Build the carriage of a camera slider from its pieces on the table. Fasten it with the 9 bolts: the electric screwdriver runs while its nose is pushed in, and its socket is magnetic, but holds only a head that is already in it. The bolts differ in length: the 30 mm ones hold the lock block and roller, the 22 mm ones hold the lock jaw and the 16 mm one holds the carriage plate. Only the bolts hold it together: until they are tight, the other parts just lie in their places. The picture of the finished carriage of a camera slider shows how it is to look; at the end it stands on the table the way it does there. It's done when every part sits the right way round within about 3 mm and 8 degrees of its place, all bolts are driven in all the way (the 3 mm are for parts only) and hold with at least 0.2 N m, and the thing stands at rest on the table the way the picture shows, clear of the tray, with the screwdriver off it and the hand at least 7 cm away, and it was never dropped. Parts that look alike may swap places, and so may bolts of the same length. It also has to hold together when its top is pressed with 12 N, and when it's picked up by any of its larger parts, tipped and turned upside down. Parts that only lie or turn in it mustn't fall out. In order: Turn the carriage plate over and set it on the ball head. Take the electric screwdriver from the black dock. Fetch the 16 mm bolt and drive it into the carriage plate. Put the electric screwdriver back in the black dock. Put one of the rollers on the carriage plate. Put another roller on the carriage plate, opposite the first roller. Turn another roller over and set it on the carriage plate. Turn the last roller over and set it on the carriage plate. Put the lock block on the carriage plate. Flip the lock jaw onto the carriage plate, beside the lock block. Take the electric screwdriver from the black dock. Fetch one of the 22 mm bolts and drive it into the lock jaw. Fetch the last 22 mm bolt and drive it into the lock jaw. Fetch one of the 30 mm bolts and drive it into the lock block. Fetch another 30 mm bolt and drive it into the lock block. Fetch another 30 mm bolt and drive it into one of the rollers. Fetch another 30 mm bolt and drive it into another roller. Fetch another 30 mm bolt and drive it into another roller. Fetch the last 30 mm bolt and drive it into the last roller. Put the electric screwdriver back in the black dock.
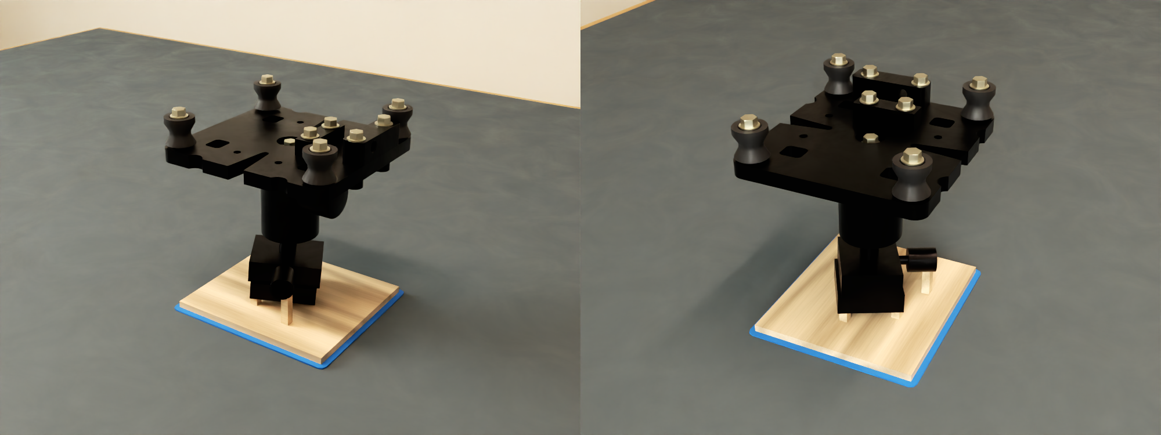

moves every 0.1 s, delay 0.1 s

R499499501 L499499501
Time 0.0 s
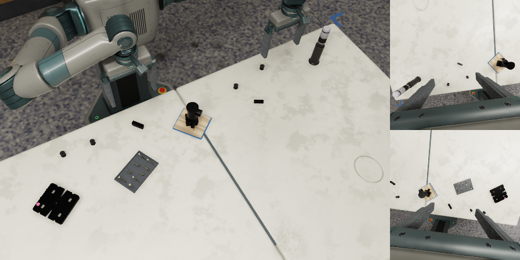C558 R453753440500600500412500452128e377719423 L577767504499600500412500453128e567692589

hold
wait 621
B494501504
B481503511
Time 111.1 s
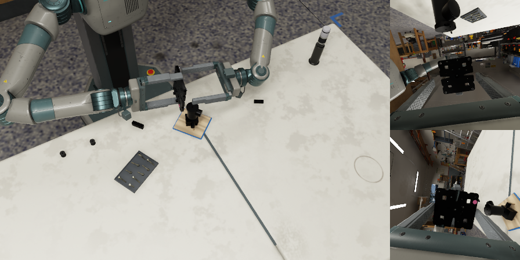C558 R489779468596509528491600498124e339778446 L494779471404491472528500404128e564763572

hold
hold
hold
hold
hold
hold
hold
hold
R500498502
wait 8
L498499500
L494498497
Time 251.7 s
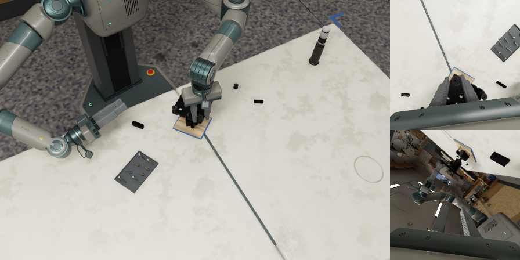C558 R437793462579482558456550575036e311785462 L506809457500600501404500474036e536750536

L501478504
L505469509
L512469521
L521478536
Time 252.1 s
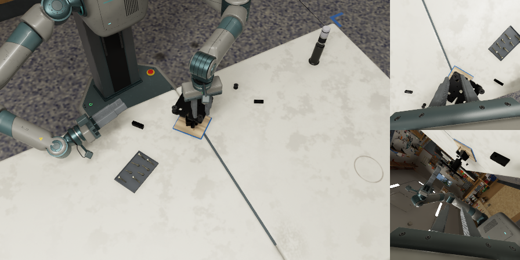C558 R437793462579482558456550575036e311785462 L508799461500600501404500474036e538745538

L530489548500499500500
R501499502 L534497555
L535501556
L535505556
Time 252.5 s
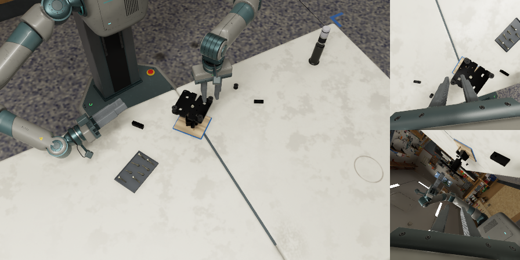C558 R438793462579482558456550575036e311785462 L519798478500600500404500473036e552745553

L535512554501499501500
L534520553
L533527551501499500500
L531533550501499500500
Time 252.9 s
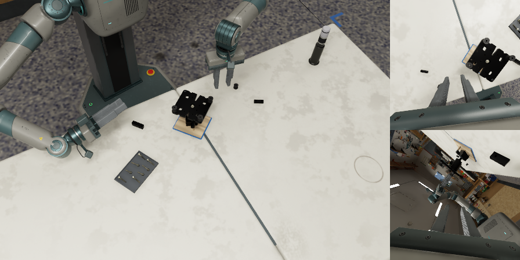C558 R437793462579482558456550575036e311785462 L529804494500600500404500472036e563750571

L530536549
L529537548e520519550
Re502500499 L529537546500499500500
L528537544
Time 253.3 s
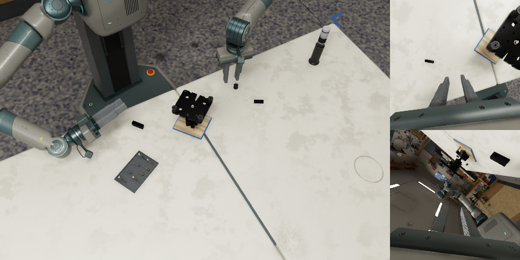C558 R437792462579482558456550575036e311784462 L539816510500600500404500471036e570757589

L522536536e509519539
Re501502499 L514529522
L506521510e502508509
Re501505499 L501514504
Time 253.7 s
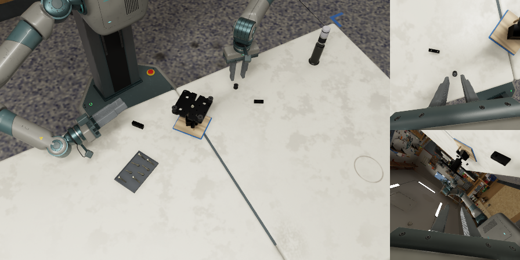C558 R438793463579483558456550575036e311785461 L545829520500600500404500471036e573763600

Le500500498
R499497501500500500500e502496499
Le499504497
hold
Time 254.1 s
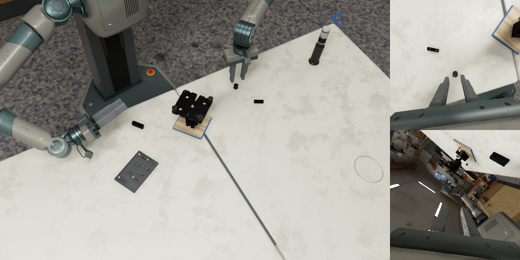C558 R437792462579482558456550575036e311785461 L545829520500600500404500470036e573762600

L500500501
hold
hold
R500499501
L500499501
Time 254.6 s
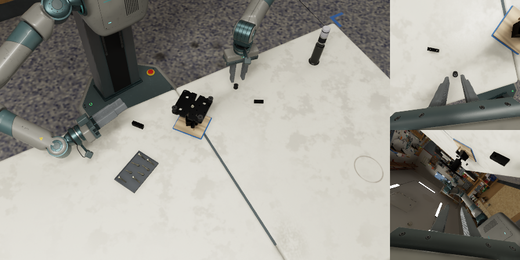C558 R437793462579483558456549575036e311784461 L545829519500600500404500470036e573763600

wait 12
L499504500
L499510499
L499517499500499500500
L499521499
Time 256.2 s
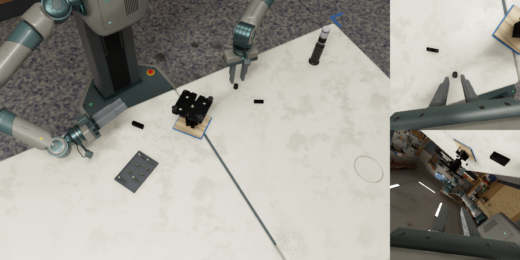C558 R437793462579483558456549575036e311784461 L545832519500600501404500470036e573764599

L499521500
L500519501500500500500
L501513501
hold
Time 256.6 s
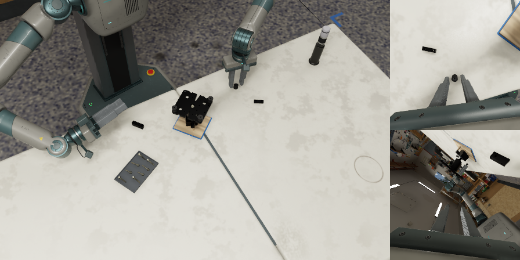C558 R437793462579483558456549575036e311784461 L545839519500600501405500470036e572768599

hold
L499500501
L499500501500500500472
hold
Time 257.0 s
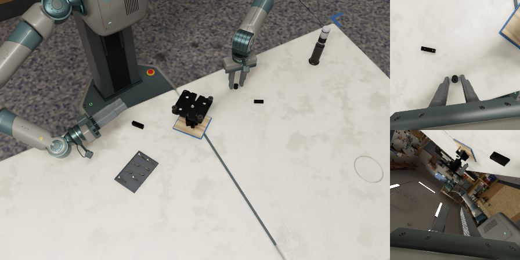C558 R437793462579483558456549575036e311784461 L545839519500600501405500470024e572768599

L500499501
hold
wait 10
R505498504500499500500 L500494501
R512498508500498501500 L500486500
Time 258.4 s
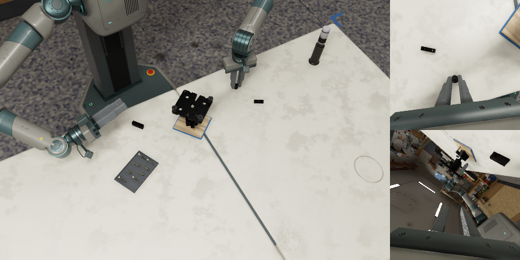C558 R438793463579483559455549575036e311784461 L545838519500600501405500470018e572768599

R525496516499495501500 L497474499497500502500
R538495524498492502500 L491465498494499504500
R549493531498490502500 L480460495487498509500
R554492535498489502500 L467461490480498515500
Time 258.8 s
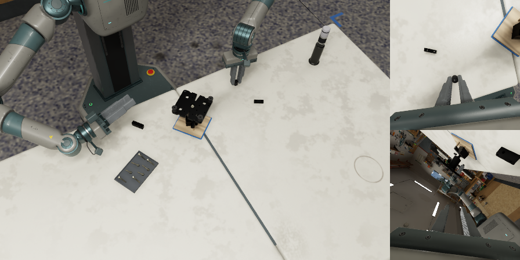C558 R451791470573485566448550569036e321788456 L541827517494599492405492469018e573765602

R556492536498488502500e559512476 L458464486474497520500
R556492536497488502500 L454465485471497523500
R555492536497489502500 L453464485470497524500e501513548
R553492536497489502500 L452463485469497524500
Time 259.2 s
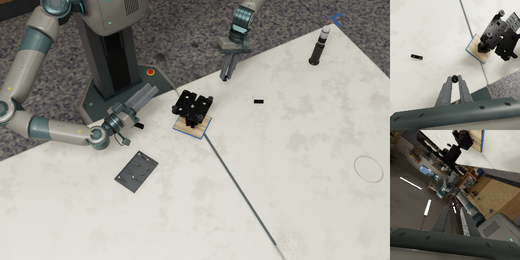C558 R470789483563488577437550560036e342792449 L526815512472587460412459474018e574767616

R549492535498490502500 L452461485469497524500
R545493532498491502500 L452462486470497524500
R537494528499494501500e547500492 L454460487470498524500
R526495524499497501500 L454458488470498524500e495523525
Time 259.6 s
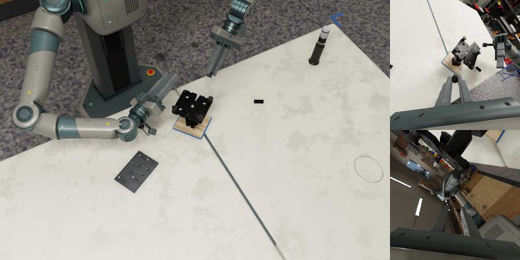C558 R485787494555491583430550552036e362792446 L510802506454558433428431490018e573773629

R514497517 L455458489470498524500
R505497509 L456458489470499524500
L462465492474499521500
L470473494480499517500
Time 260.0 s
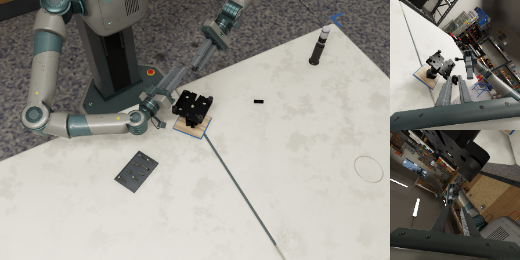C558 R488786497555492583430550551036e366792445 L496789503445520419448416515018e571782634

L481482497487499511500
hold
R499499501 L495496501
hold
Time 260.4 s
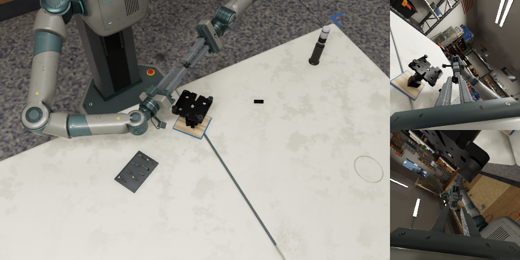C558 R488786497555492583430550551036e366792445 L493786502445509417454414521018e569788633

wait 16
R500499501
R503501503502499498500
R507502506503498497500
R510501510503497497500
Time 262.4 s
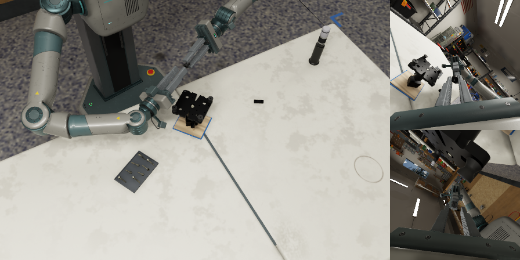C558 R489786497555490583430550552036e368794445 L493786502445509417454414521018e569788633

R511498513502498498500
R509498513
R506498511
hold
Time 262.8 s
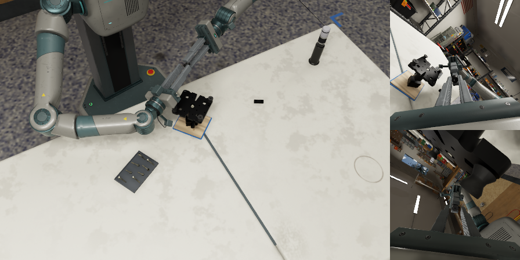C558 R493786501552487584430550551036e372796446 L493786502445509417454414521018e569788633

hold
hold
R499499501500500500472
hold
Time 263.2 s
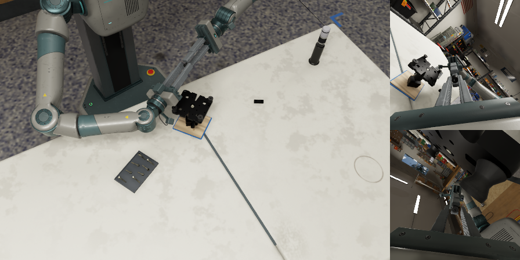C558 R493786502552487584430550551019e373796446 L493786502445509417454414521019e569788633

hold
L498499500
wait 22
L498499500500500500517
hold
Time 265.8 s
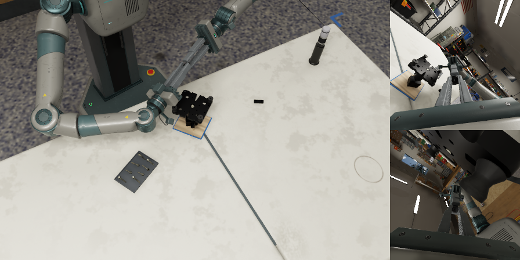C558 R493786502552487584430550551019e373796446 L493786502445509417454414521018e569788633

hold
hold
R499499500 L500499502
R499501500496500502500 L504498508
R500502500491499504500 L510498515
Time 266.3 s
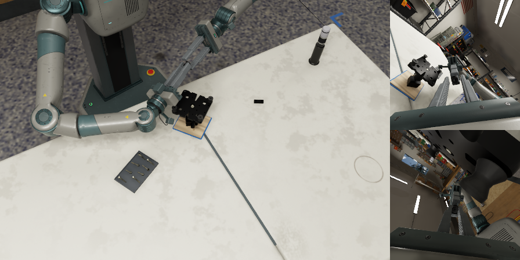C558 R493786502552488584430550551019e373796446 L494786503445509417454414521035e569787634

R500505500482499507500 L520499522504499500503
R500507498474498510500 L528503524509498500496
R500509496469498513500e509429485 L536512515520497500500
R499510495467498514500 L542522502529495500500
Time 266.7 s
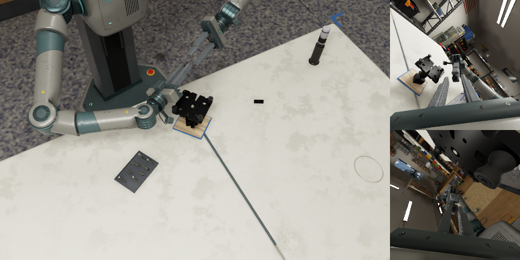C558 R493789502551514585424554536019e374780442 L502788510446517418454412512031e569779645

R499510494467498514500 L549530491537492500500
R498510493467497514500e520423498 L552534488540490500497
R498509492466497515500 L554535488541487499507e509485460
R497508491466496515500 L555534490540485497500
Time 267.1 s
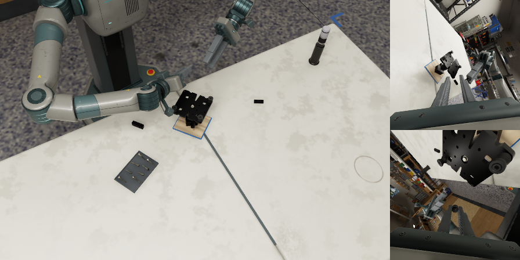C558 R493792500544549576416552516019e380754440 L517797507452547426456414474028e572772638

R497509491466496515500e534429514 L555535491540483496500
R497507490467495515500 L555532491539481494500
R496506489467495516500 L555532491538480492500
R495505489467494517500 L555531492536478490500e500480435
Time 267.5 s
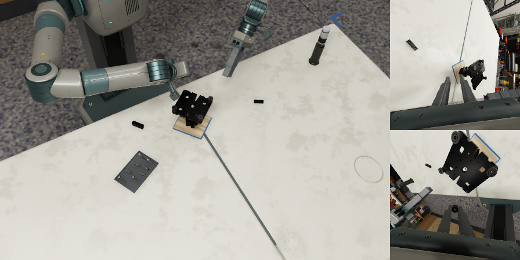C558 R493795496529581551408538493019e392730446 L537809504466579448463438431028e574768620

R495503487467494517500e549442535 L556531492535477488500
R496503487468494517500 L557530493533476487500
R496508488472495515500 L555529493531476486500
R496515491476496512500 L550529494529478486500
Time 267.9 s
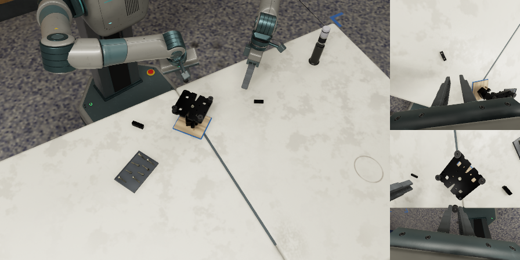C558 R492797492509598518404513476019e408712458 L556820501486597479480476405028e573762598

R497519494484497508500 L534528496521484489500
R497519497 L518525498
R497513499 L506517500504497496500
Re503503500
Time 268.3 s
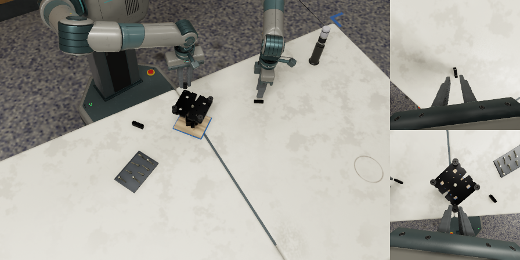C558 R491803490499600500404499472019e415710463 L568829500498600500496500400028e569762586

hold
L498500500
hold
hold
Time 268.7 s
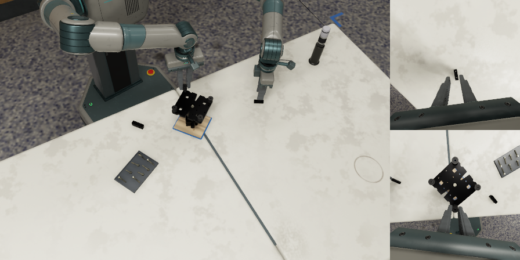C558 R491804490499600500404499472019e415710463 L568831500499600501496501400028e569762585

hold
R499499501
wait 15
R499500500
R499507499
R499512498
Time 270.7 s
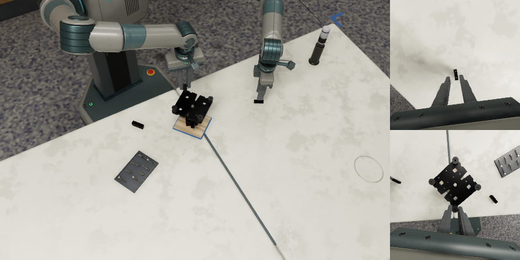C558 R491805490499600500404500472019e415710463 L568831500499600501496501400028e569762585

hold
hold
R499500500
R499502501
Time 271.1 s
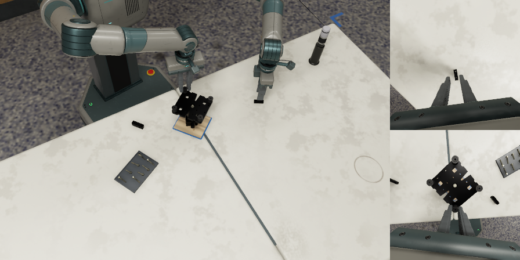C558 R491808489499600500404499472019e416712462 L568831500499600501496501400028e569762585

R499503501
hold
hold
hold
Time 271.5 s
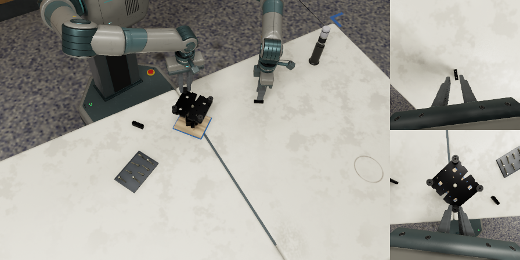C558 R491808489499600500404500472019e416712462 L568831500499600501496501400028e569762585

hold
hold
hold
Re498531483
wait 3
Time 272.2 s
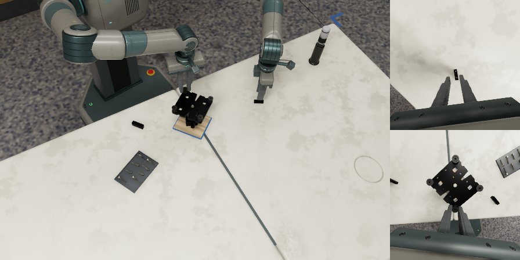C558 R491808489499600500404499472019e416719458 L568831500499600501496501400028e569762585

hold
hold
hold
hold
hold
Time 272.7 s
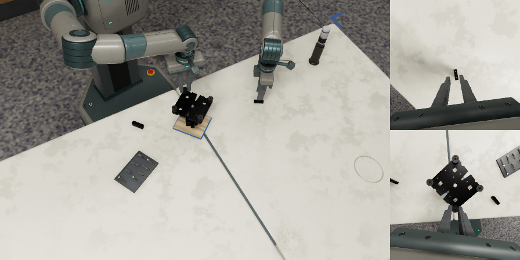C558 R491808489500600500404500472019e416719458 L568831500499600501496501400028e569762586

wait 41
R499500500500500500517
hold
hold
hold
hold
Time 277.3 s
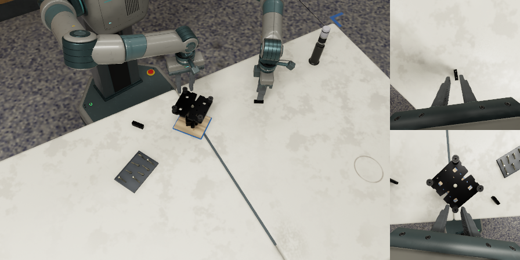C558 R491809489499600500404499472036e416719458 L568831500499600501496501400028e569762586

R498494500
R498487500
R495478499500498499500
R489473497500494499503
R476483492500488500500
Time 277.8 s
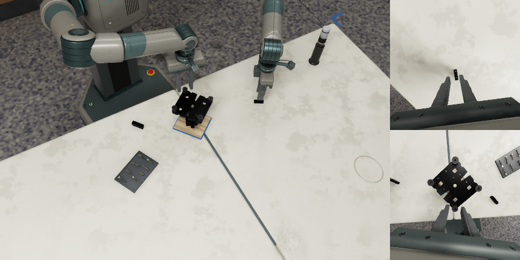C558 R490803489500600500405500470039e413717458 L568831500499600501496501400028e569762586

R462501486500481500495e466506484
R451520482500476500500
R446527479501473500500
R445529479500472500500e451524477
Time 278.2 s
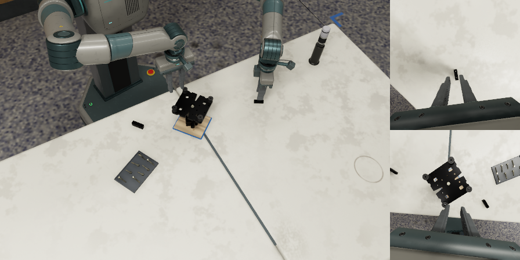C558 R476806483500600500415500447034e399720451 L568831500499600501496501400028e569762585

R445530479500472500500
R445531479500472500500
R445532479500472501497e448527486
R447533479500473501500
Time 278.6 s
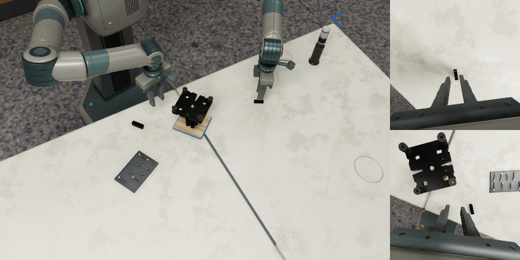C558 R460815476501600501435501424034e381729445 L568831500499600501496501400028e569762586

R452533481499475501500
R463531486500481500500
R478528493500489500500
R491520498e497511497
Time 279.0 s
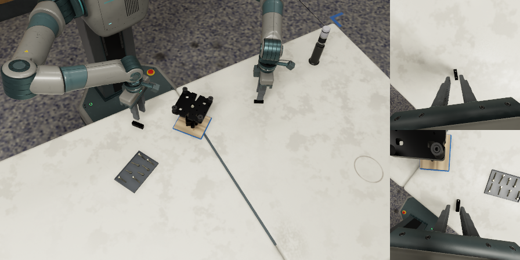C558 R444828470501600501459501409031e367738442 L568831500499600501496501400028e569763586

hold
hold
hold
hold
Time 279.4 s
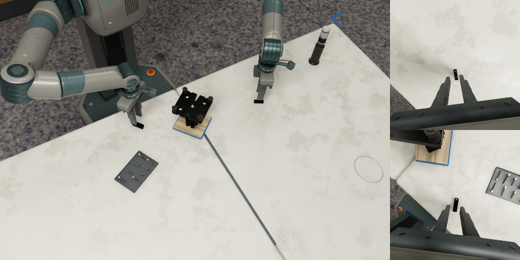C558 R444831470500600501460501409031e368738442 L568831500499600501496501400028e569762585

hold
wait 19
R500504500
R500510499
R501517498
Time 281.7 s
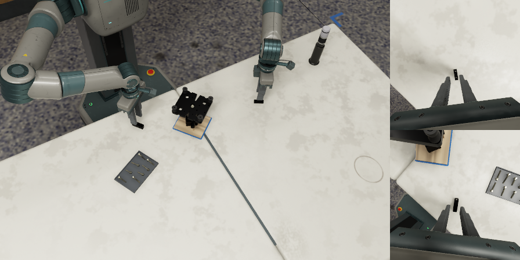C558 R444833469500600501459501409031e368739442 L568831500499600501496501400028e569762585

R501520498499500500500
R500520500
R499518501
R499512501
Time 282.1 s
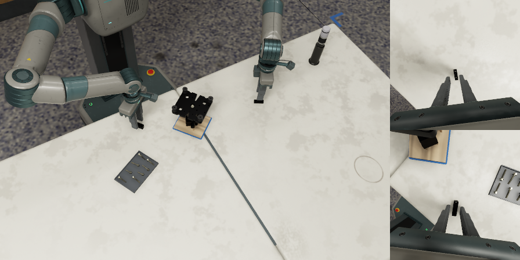C558 R444840469500600500460500409031e370743441 L568831500499600501496501400028e569762585

hold
hold
hold
R500500501500500500469
hold
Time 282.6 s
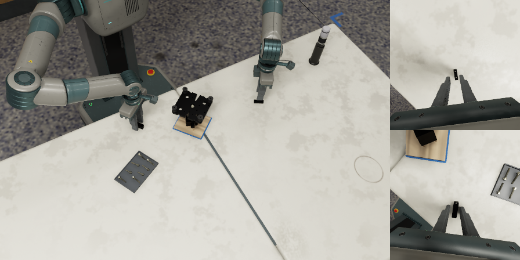C558 R444841469500600500459500409029e370744441 L568831500499600501496501400028e569762585

hold
hold
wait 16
R499495500
R499488500
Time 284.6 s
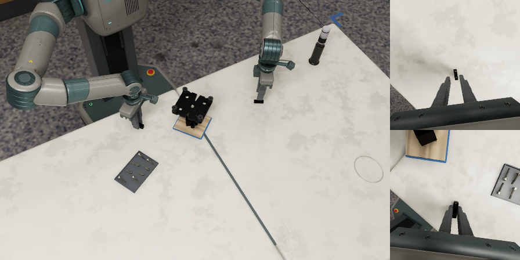C558 R444840469500600500459500409015e370744441 L568831500499600501496501400028e569762585

R501477501
R502467502500502500500e499480504
R509459505500508500500
R519455509500516500500
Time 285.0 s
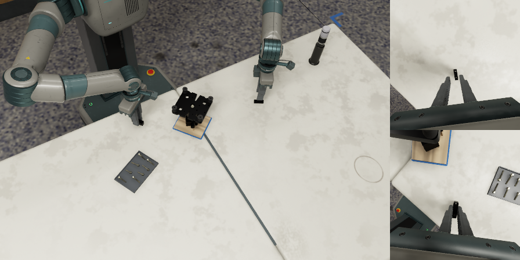C558 R445831469500600500457500410015e369739442 L568831500499600501496501400028e569763585

R529453514500524500500
R534453517500529500500e535468509
R535454519500532500500
R536454518500533500500
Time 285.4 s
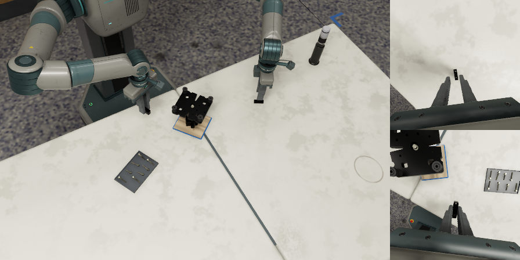C558 R456815474500600500431500428015e379728445 L568831500499600501496501400028e569762585

R539457515500534500500
R545462511500535500500e541473517
R550470506500535500500
R555479500500535499500
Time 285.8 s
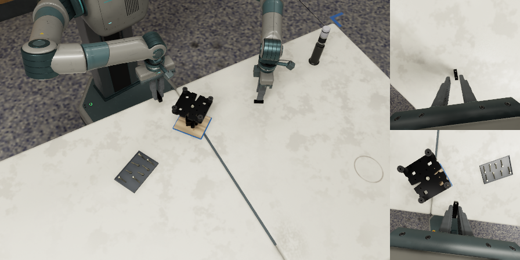C558 R473801479499600500406499466015e393718451 L568831500499600501496501400028e569763585

R558488493500535499500
R559495488500534499500e550499518
R559498485500533499500
R559498483499532499500
